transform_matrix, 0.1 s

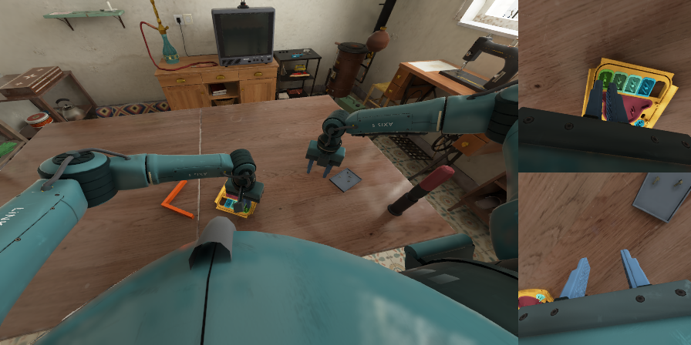R 460 -304 88, 0 0 -100, -53 -85 0, 48. L 405 -30 44, 1 0 -100, 51 86 0, 8. Base. Camera 104 -15 581, 62 -12 -77, -20 -98 0
right matrix: 0.846 -0.534 -0.005 0.460 -0.534 -0.846 0.004 -0.304 -0.006 -0.001 -1.000 0.088; gripper: 0.048
left matrix: -0.861 0.509 0.007 0.405 0.509 0.861 0.001 -0.030 -0.005 0.004 -1.000 0.044; gripper: 0.008
base: 0.000 0.000 0.000

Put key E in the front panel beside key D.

right matrix: 0.846 -0.534 -0.006 0.460 -0.534 -0.846 0.004 -0.304 -0.007 0.000 -1.000 0.088
left matrix: -0.861 0.509 0.005 0.405 0.509 0.861 0.001 -0.030 -0.004 0.004 -1.000 0.062; gripper: 0.009
